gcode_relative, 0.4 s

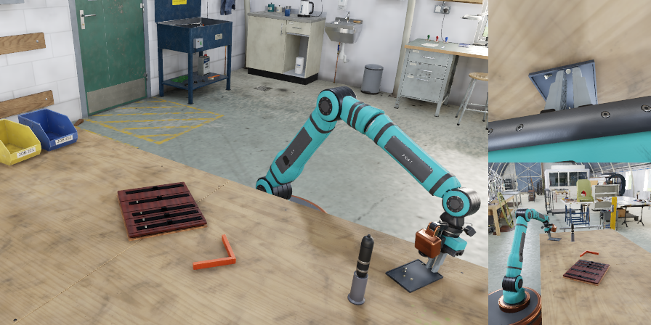R 429 753 21, 19 -10 -98, 46 89 -1, 11. Base. Camera 1671 808 858, -77 -47 -43, -54 84 5

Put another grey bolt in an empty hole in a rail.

G91 G1 X-3.5 Y1.4 Z1.1 A-6.4 B-11.7 C0.6 S14.6
